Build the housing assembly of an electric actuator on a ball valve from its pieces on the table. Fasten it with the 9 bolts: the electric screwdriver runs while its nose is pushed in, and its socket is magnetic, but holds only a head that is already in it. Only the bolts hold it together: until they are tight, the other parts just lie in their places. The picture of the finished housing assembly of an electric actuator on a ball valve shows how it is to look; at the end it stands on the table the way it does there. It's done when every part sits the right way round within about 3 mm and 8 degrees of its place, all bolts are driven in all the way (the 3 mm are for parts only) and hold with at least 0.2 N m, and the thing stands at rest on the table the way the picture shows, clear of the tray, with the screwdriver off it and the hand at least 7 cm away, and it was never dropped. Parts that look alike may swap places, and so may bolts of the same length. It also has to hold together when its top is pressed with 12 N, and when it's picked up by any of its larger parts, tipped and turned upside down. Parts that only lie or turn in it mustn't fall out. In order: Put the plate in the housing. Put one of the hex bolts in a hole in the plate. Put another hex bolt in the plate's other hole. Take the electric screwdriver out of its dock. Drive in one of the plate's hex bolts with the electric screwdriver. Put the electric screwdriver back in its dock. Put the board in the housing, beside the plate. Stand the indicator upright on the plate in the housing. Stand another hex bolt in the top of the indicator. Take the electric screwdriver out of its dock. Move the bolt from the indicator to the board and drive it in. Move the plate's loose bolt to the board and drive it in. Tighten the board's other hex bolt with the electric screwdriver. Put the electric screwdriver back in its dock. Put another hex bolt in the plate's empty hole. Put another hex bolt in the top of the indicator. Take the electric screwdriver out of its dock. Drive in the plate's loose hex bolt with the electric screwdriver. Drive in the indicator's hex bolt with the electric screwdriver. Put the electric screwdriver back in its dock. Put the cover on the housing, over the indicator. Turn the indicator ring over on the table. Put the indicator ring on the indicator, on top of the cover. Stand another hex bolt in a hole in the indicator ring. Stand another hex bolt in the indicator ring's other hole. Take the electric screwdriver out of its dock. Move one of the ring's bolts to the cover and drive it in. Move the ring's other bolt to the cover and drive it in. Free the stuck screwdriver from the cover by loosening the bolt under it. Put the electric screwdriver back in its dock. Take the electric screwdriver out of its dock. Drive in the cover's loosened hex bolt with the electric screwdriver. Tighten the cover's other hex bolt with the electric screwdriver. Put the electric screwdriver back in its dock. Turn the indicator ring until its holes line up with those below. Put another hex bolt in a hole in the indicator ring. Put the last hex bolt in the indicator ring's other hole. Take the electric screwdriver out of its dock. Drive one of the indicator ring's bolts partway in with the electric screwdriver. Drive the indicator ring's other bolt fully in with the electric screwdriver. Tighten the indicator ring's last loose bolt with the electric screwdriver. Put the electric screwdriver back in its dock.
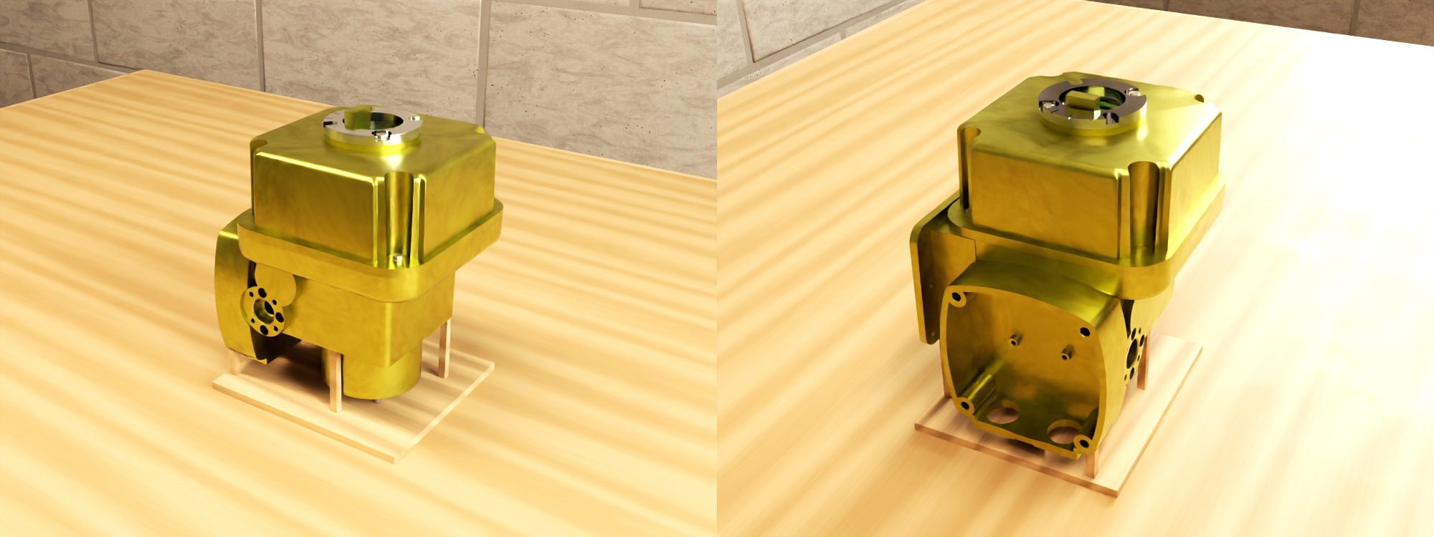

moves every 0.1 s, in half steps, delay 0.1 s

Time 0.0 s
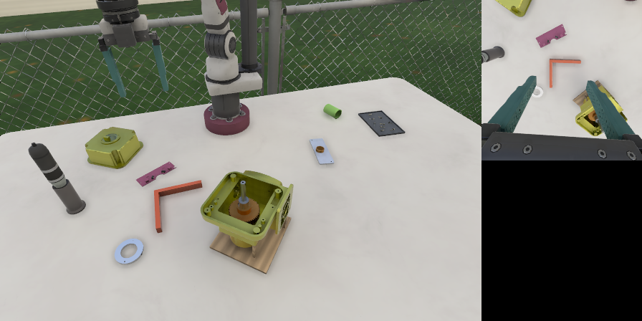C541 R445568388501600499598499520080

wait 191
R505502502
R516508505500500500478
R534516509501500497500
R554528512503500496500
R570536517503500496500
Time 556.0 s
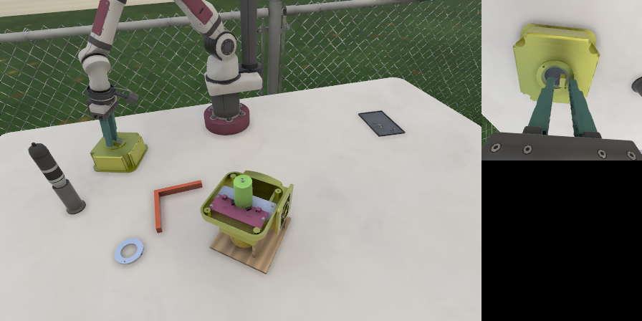C541 R397623419482598502489500401022

hold
R500502500
hold
R500502500500500500478
hold
hold
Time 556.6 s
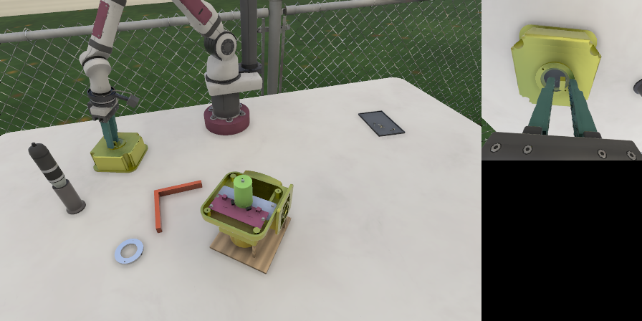C541 R397624419482598502489500401012

hold
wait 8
R500496500
R500494500
R498490501
R498484501
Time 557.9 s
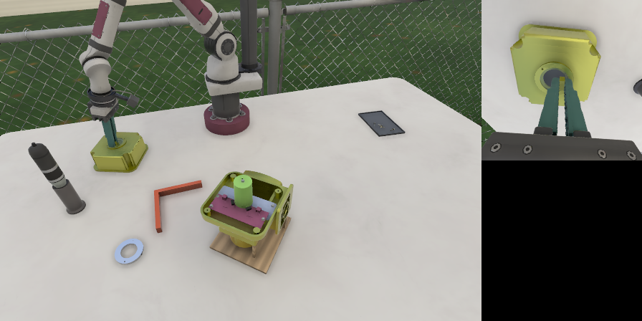C541 R397624419482598501489500401007

R497484499
R499484498
hold
hold
hold
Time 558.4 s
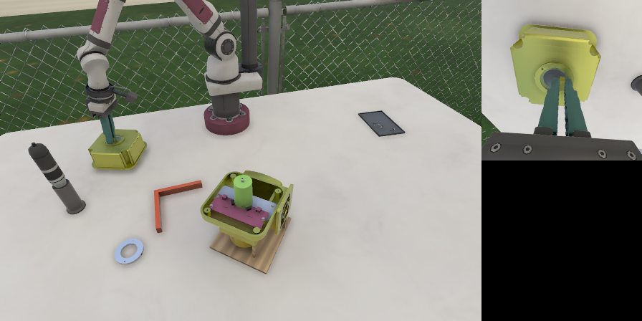C541 R397621419482598501489499401007

R500496500
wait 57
R504490498502498499500
R509482495503494501500
R519474485503484501500
R532466476502476499500
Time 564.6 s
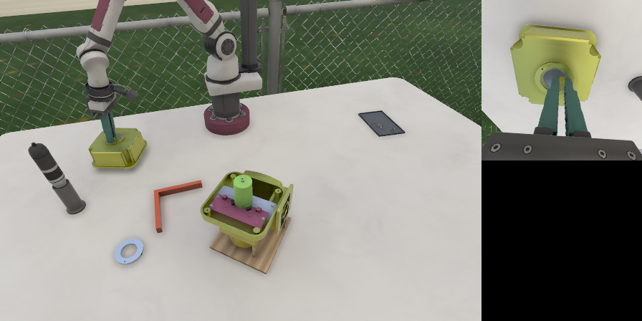C541 R399619417482598502495501400007

R549460464505466497500
R559458457506458499500
R561456453506452499500
R561456453505452497500
R563456452504452495500
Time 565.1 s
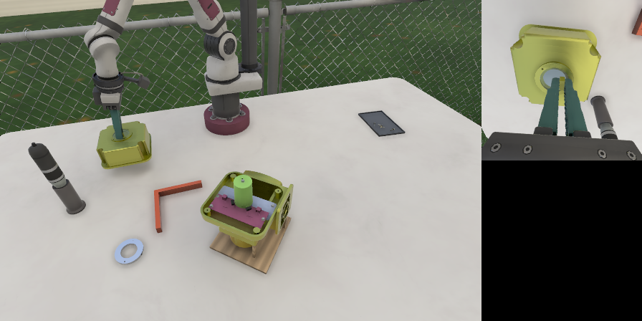C541 R413608407483599500532505405007

R563456452503454496500
R563456452504454498500
R561454453504454498500
R561452453503452496500
R562450455503454496500
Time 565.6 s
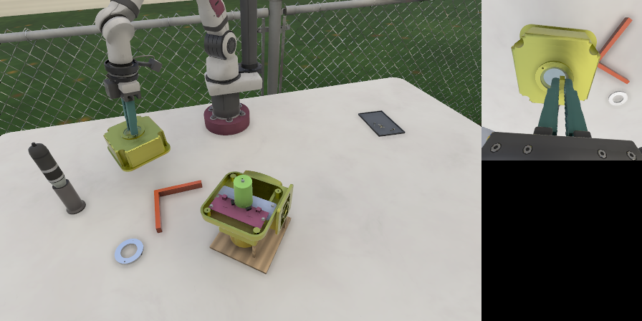C541 R430597394486599496568507427007

R561450453504454498500
R561450453503454496500
R561450453501452497500
R561452453501452497500
R563450452501452497500
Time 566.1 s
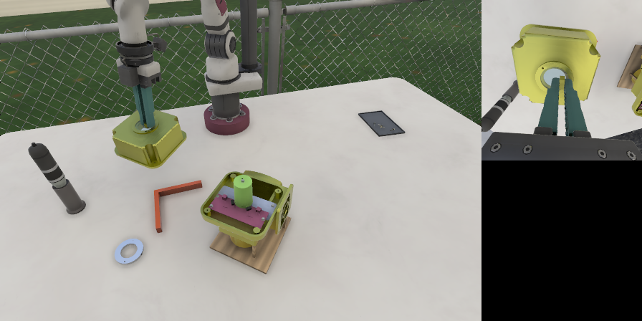C541 R446584383490599494593507463007

R563450452500452496500
R563450452500452496500
R563452452500452496500
R566456453498450496500
R567462452498448496500
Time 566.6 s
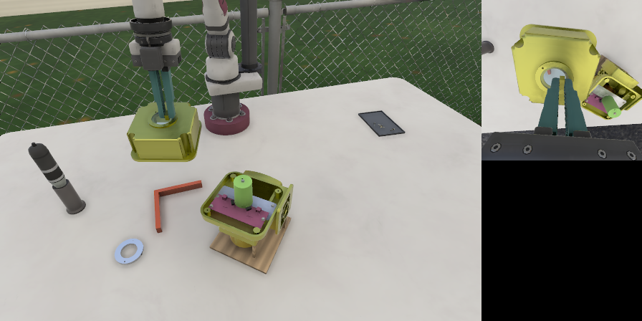C541 R463572371497600492600503506007

R567466448498446496500
R567470448497446495500
R571476446495444496500
R572484443495442496500
R573492442494442494500
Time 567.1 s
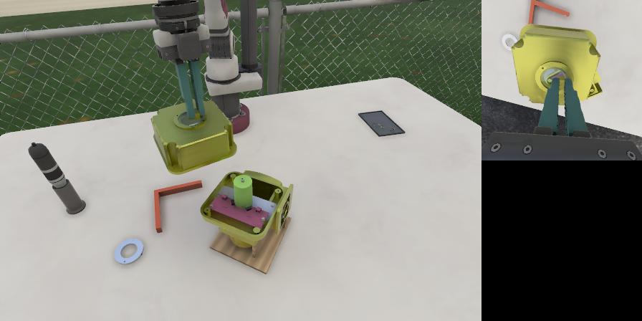C541 R481566357506599490584500554007

R572498445494442494500
R568506449494446494500
R562512455494452494500
R546518464495462496500
R530520475496474497500
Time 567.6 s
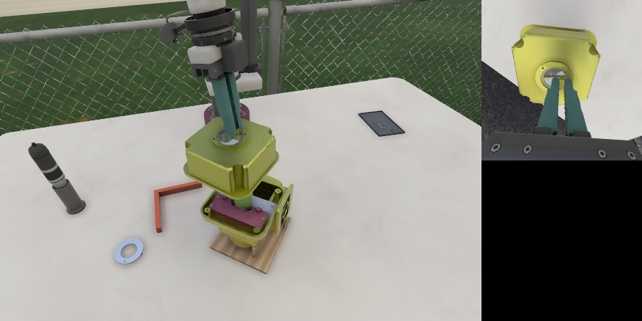C541 R497568345515599492552500586008

R514518488
R507512496497496499500
hold
R500498500
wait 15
R500500500
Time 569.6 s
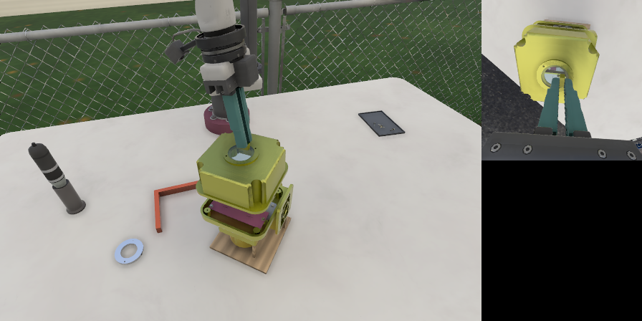C541 R499572344516598491547500588007

R501502502498500501500
R501508502497500504500
R501516502
R498526501499500503500
R498532501
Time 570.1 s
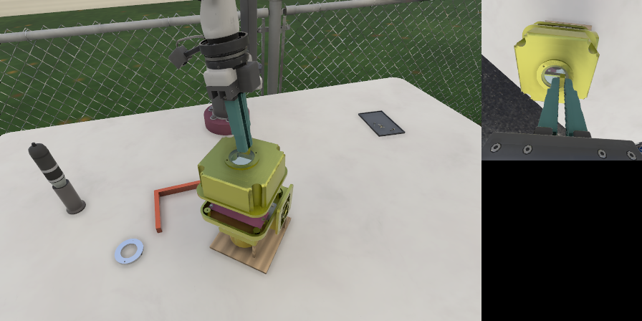C541 R499576344514598490547502588007

R499532503
R501528502
R501520502
R500512500
R500506500
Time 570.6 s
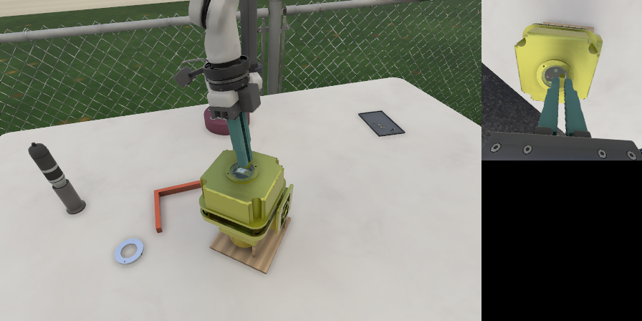C541 R500583344514599490547502588007

hold
hold
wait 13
R500498500498500501500
R500500500
R500504500498500501500
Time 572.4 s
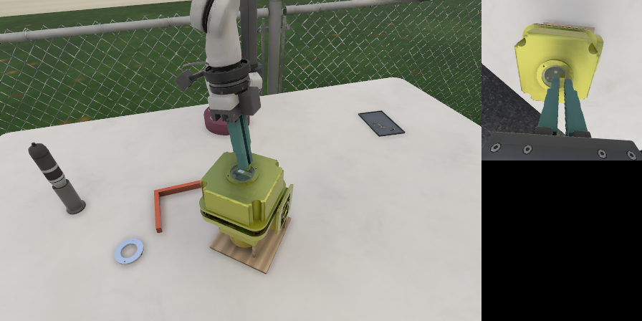C541 R500584344513599489547503588007

R499506498498500501500
R500508500
R501508502498500501500
R500506500
R500504500
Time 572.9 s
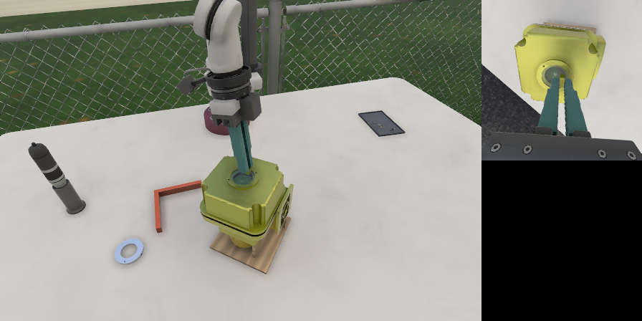C541 R500587344513598488547505588007

R500504500
R500502500
R498500501
R498500501
hold
R500500500
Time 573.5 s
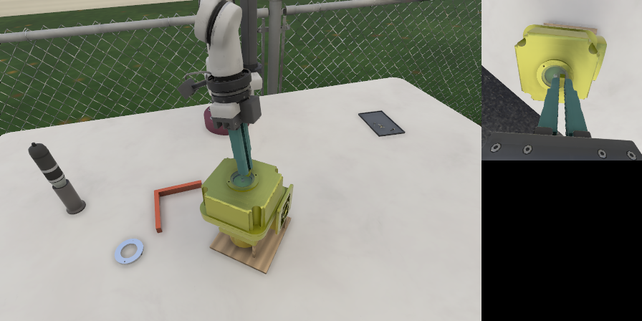C541 R500588344513598488547505588007

hold
hold
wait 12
R500504500500500500514
R500504500500500500509
hold
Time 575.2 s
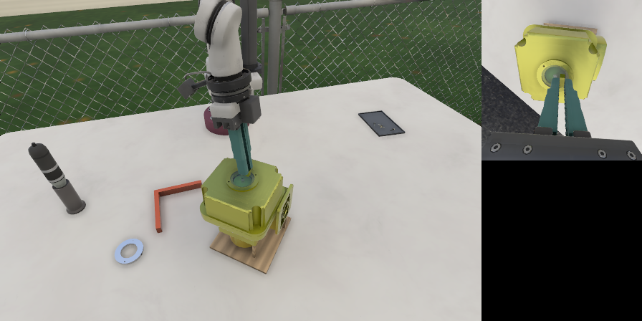C541 R500588344512599488547505588013

hold
hold
hold
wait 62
R500496500
R502492499
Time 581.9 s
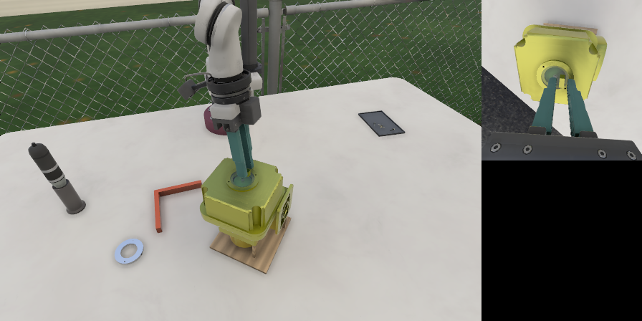C541 R500588344513598488547505588016

R502486499
R500480500
R491478500501500497500
R482478501501502493540
R464484497498504488540
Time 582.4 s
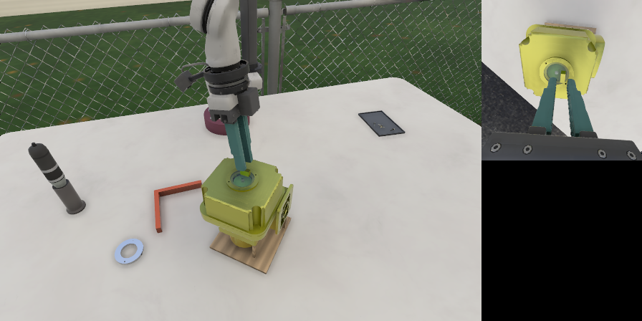C541 R498583344515598488548503588022

R446492493498506483540
R426504490497508477540
R414514488495512473500
R408526486490516473500
R407538484488518477500
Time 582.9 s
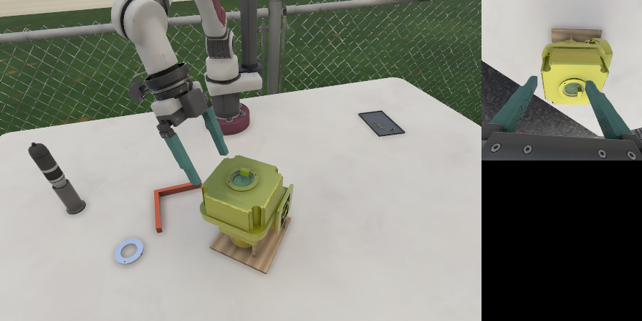C541 R479585341534592481555497583076

R413548486487522480500
R414552488486524483500
R416560488486524487500
R419570489485524490500
R425576488487526493500
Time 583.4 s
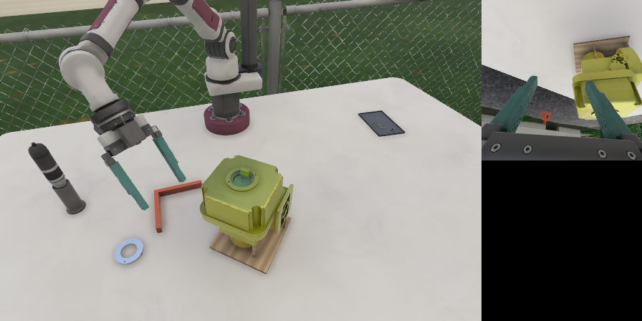C541 R456599337542583463570496571076

R427578487488528495500
R430578488489528497500
R431578490490528499500
R437578489493526499500
R446576488494522501500
